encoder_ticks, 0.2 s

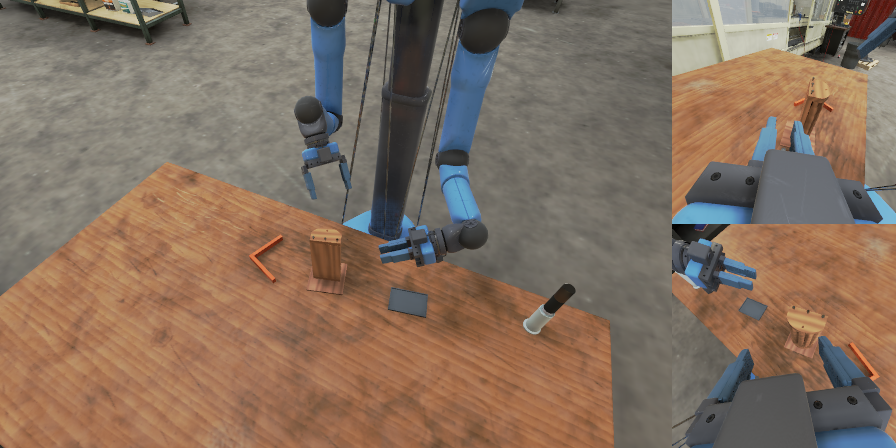R joints -15 -3 136 21 -96 -24, 445 -34 1050, 45 50 -74, 75 -67 0, 94. L joints 21 6 94 73 -88 -82, 537 168 981, 45 -84 -30, -89 -45 -7, 23. Torso joints 723. Base. Camera 1073 289 1724, -59 -29 -76, -43 90 -1
1878,2016,3598,2290,957,1779,94,2289,2111,3123,2880,1052,1112,23,723,0,0,2048

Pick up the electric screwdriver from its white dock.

1878,2016,3598,2290,957,1779,94,2338,2039,3211,2808,1151,1182,27,723,0,0,2048
